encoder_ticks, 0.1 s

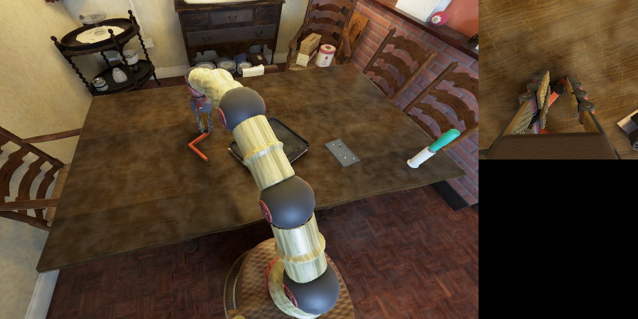R joints -14 44 14 56 0 66 30, 773 186 801, 0 -1 -100, -27 -96 1, 28. Torso joints 41. Base. Camera 50 178 1521, 56 -13 -82, -22 -97 0
1888,2545,2212,2687,2047,2795,2386,28,41,0,0,2048

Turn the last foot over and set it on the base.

1887,2545,2214,2688,2047,2792,2388,28,41,0,0,2048
